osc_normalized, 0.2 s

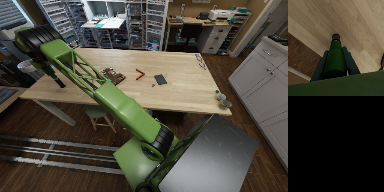R 1061 321 160, 1 0 -100, 24 -97 0, 37. Base. Camera -2 145 710, 48 -41 -78, -65 -76 0

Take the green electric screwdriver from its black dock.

[-0.001, 0.000, 0.033, 0.000, 0.000, 0.000, 0.45, 0.000, 0.000, 0.000]
